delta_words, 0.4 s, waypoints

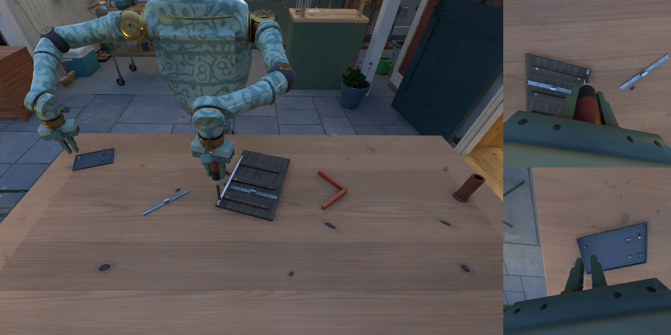R -704 631 752, 1 100 0, 95 -1 32, 14. L -103 535 532, 0 100 0, -96 0 27, 32. Base. Camera 690, 1 69 72, 100 -1 0

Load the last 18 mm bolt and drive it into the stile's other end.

R right 3 down 34 cw 1 close 8 L down 6 tipaway 0 close 10 B500500500
